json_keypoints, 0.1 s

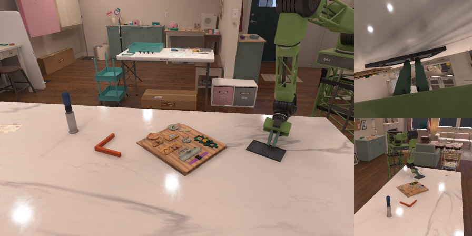R 839 95 13, 76 35 -55, -42 91 0, 11. Base. Camera 1653 575 593, -49 -74 -45, -83 55 0
{"arm": {"points": [748.1, 53.3, 78.0, 846.0, 81.2, 12.5, 832.9, 109.7, 12.5]}, "base": [0.0, 0.0, 0.000]}

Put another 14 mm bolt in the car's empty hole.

{"arm": {"points": [749.1, 53.7, 75.0, 846.9, 81.6, 9.5, 833.8, 110.1, 9.5]}}
